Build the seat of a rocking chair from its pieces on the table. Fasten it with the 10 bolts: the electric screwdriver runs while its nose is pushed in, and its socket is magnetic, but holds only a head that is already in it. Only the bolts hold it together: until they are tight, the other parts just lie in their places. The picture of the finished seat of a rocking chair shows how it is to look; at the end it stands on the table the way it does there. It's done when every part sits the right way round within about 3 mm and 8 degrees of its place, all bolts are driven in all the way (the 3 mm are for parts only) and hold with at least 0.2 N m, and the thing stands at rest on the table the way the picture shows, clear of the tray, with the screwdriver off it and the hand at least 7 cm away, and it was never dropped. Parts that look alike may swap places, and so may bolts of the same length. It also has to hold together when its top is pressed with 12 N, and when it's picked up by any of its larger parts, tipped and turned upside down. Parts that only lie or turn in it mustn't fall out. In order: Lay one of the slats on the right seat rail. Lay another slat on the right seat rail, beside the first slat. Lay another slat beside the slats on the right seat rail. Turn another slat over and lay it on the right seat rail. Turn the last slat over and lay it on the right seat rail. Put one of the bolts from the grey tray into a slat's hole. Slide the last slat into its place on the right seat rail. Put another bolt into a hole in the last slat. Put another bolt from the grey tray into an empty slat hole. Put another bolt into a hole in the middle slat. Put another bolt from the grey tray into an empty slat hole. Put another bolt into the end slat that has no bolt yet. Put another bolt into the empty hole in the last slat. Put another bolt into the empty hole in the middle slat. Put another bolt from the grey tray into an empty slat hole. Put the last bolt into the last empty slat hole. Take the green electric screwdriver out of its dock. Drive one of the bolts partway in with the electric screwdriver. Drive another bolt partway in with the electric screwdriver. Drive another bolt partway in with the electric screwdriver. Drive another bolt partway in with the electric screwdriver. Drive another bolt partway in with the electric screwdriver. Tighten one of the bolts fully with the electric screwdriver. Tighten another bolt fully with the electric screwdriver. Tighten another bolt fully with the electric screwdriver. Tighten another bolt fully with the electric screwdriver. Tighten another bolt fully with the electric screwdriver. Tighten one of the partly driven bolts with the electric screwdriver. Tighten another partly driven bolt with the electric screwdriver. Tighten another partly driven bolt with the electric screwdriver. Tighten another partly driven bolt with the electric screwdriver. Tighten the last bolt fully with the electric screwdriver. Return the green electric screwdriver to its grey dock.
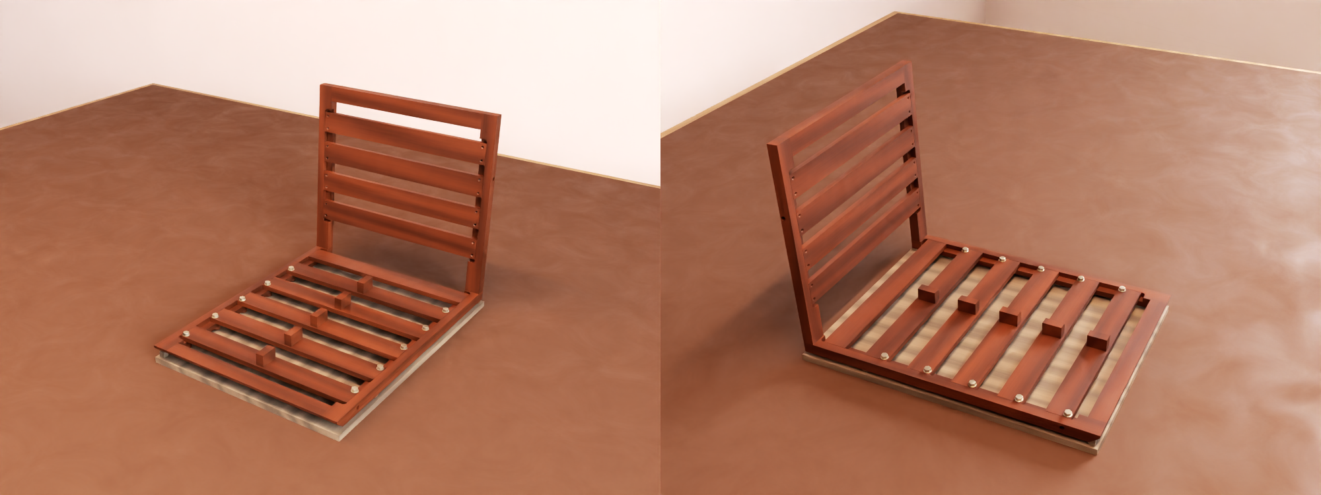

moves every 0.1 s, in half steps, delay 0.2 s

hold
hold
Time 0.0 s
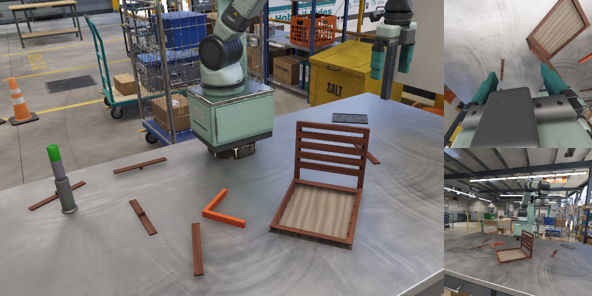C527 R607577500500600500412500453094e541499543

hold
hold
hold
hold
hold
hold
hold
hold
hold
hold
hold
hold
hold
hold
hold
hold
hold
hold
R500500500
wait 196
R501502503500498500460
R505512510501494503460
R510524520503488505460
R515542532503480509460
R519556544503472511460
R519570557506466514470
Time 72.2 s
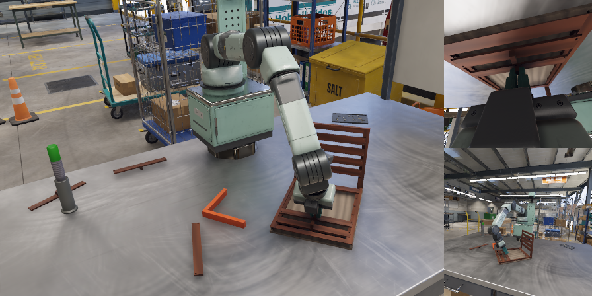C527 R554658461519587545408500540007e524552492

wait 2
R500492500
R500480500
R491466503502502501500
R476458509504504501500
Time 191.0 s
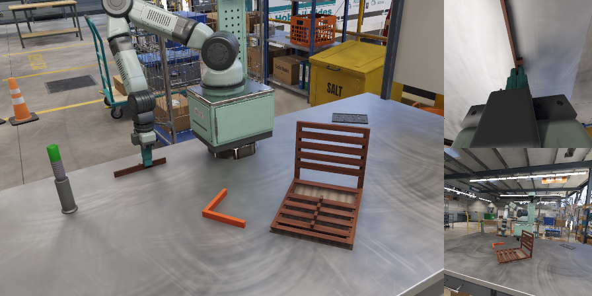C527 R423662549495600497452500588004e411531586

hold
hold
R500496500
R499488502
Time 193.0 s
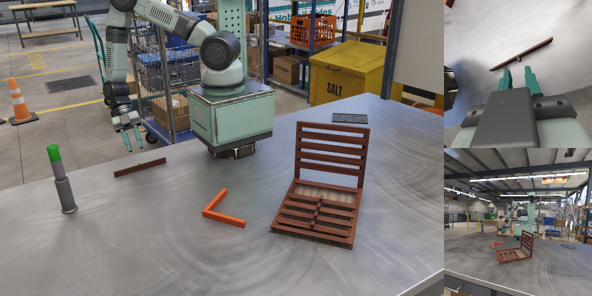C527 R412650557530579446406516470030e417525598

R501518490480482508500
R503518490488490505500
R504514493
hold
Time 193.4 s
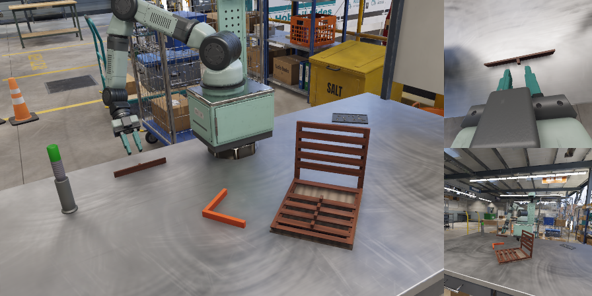C527 R412653556534571438412501452030e415534607

R501502498
hold
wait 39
R501502498500500500496
R502506494
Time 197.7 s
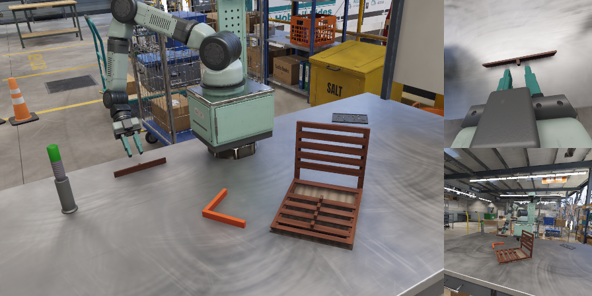C527 R413655555534571438412501452030e414536607

R504512489500500500496
R504516487500498500496
R504516487500498500496
R504514489
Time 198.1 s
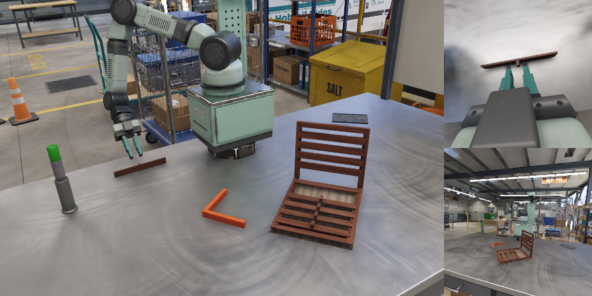C527 R413657554535571438412501452022e414538607

R505512491
R508514490
R508514488
R506512489
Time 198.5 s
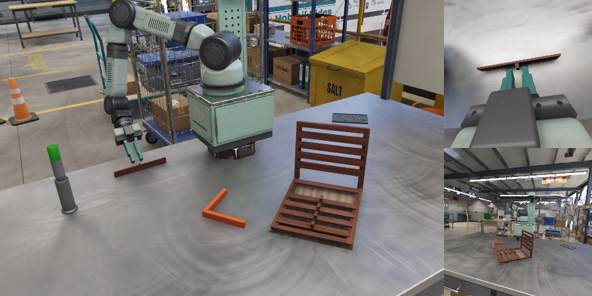C527 R414660551535571439413501451020e412541606

R502508492500500500503
R502504494
R501504496
R503502499500500500495
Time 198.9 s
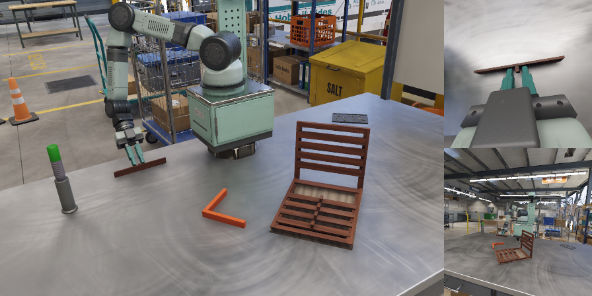C527 R415662549535571438413501451022e411543606

hold
R500500500
R498500499500500500496
R500500500500500500496
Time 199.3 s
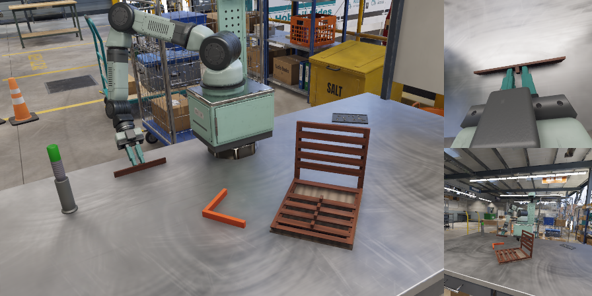C527 R416662549535571438413501451018e411544606

R500500500500500500496
R500500500500500500496
R500500500500500500497
hold
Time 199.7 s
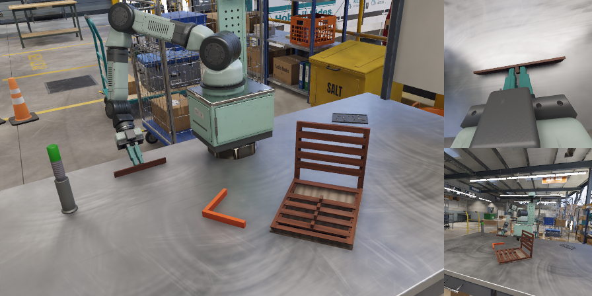C527 R415662549535571438413501451009e411544606

R500500500500500500497
hold
hold
R500496500
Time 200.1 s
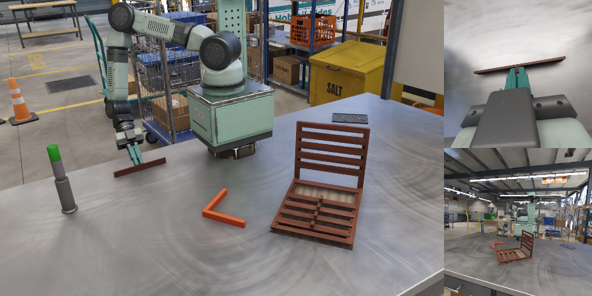C527 R415662549535571438413501451007e411544606

R499490502
R499484502
R500478500
R500476500
R502476501
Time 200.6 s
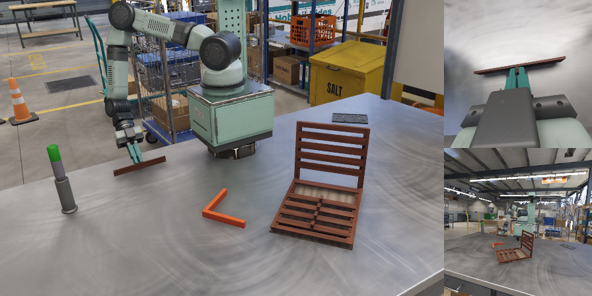C527 R415660549535571438413501451007e412542606

R500482500
R498488499
R501492498
hold
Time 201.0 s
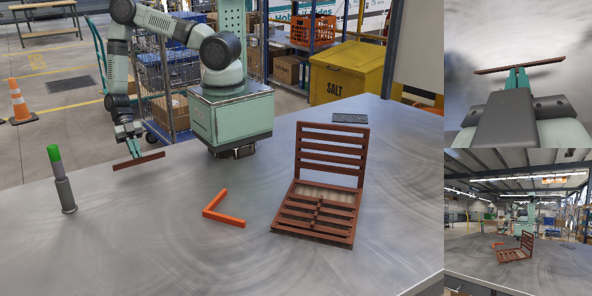C527 R415656549535571438413501451007e413537605

R500500500
hold
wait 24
R506496496503500499500
R513492487506500496500
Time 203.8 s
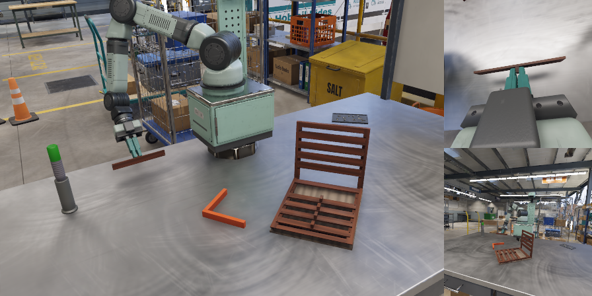C527 R415655549535571438413501451007e414536605

R525484474511500491500
R540476462519500487500
R553466454526500483500
R563458449531500481500
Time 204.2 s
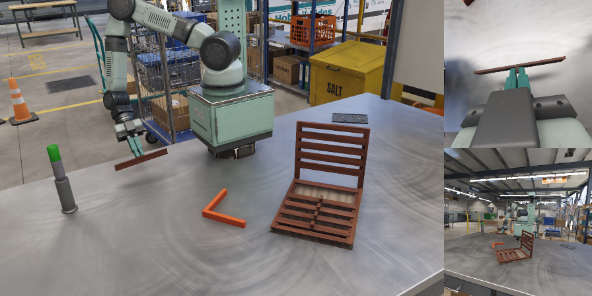C527 R420652545538573443413508451007e413533601

R572454446535502482500e531430371
R575458451536502486500
R577460456537502489500
R580460461539504490500
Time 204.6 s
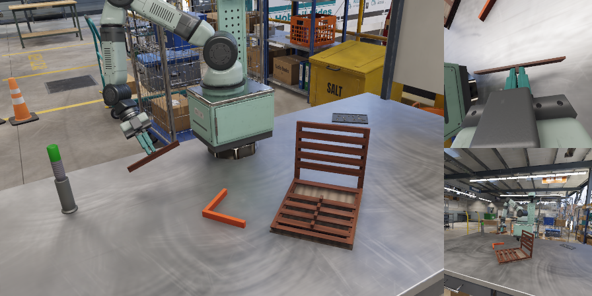C527 R434643534548579461415530457007e417520577

R577462462538506493500
R577464462539506496500
R579466463539506498500
R581470463539508502500
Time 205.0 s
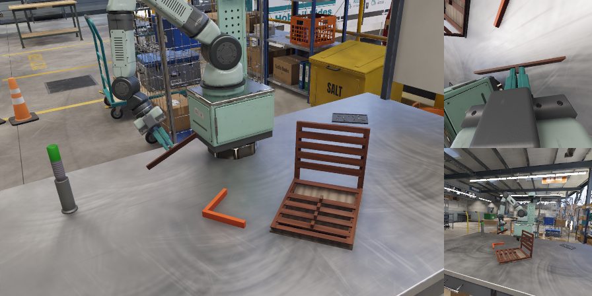C527 R451635525551584484416546472007e432507553

R579476463539508504500
R579482463536510505500
R579488458535510507500
R578494454534510507500
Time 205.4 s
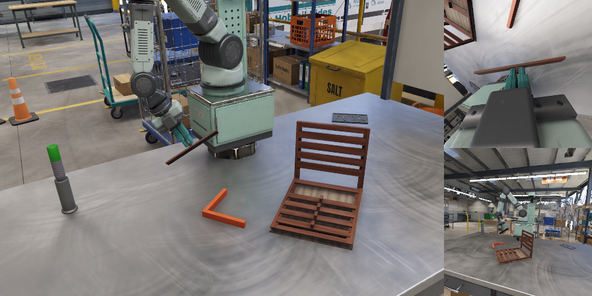C527 R468629517549587506414549491007e452500535

R577502451531510508500
R582508449529510507500
R582514449527510509500
R586518450527510509500
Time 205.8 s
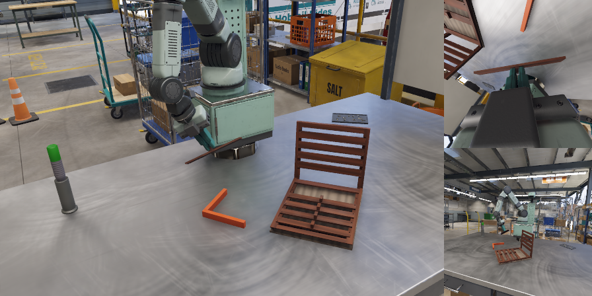C527 R486628507544586524410544509007e469501522

R586520456523510507500
R589520458523508507500
R588520463520508509500
R595522466520508509500
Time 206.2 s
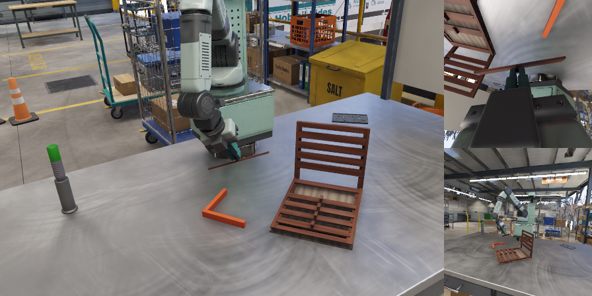C527 R504632497541583538409534523007e484508510

R596524470520508511500
R594526476520506511500
R597528481520506511500
R595528485518504510500
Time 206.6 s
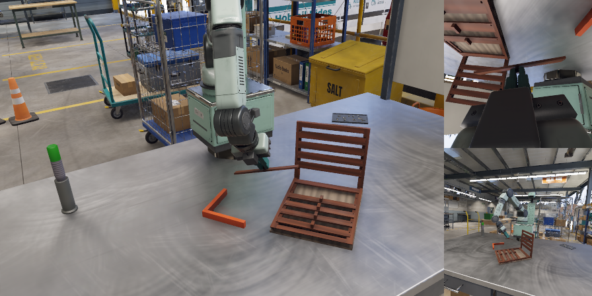C527 R525637490537579549408522532007e499517502

R597528487517504512500
R594530490517504514500
R589532497515504511500
R577532502513504511500
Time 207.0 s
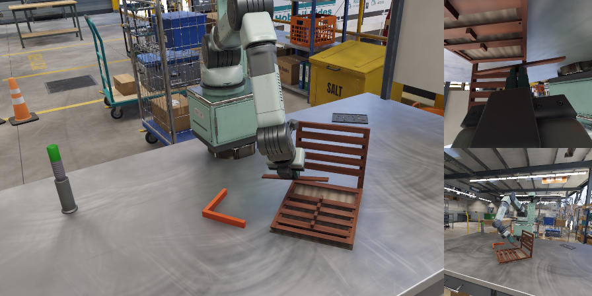C527 R546643487531575559408509538007e514530497

R562530503510502509500
R547528505506502506500
R533526502505502504500
R518522502
